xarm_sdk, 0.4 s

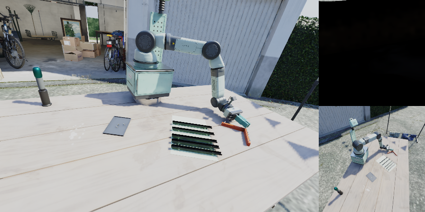R 505 379 45, 99 0 -16, 0 100 0, 5. Camera 861 -373 451, -77 43 -47, 43 90 11
arm.set_servo_cartesian([505.0, 379.3, 44.7, 179.0, 80.9, 178.8])
arm.set_gripper_position(49)

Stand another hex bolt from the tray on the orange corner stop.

arm.set_gripper_position(184)
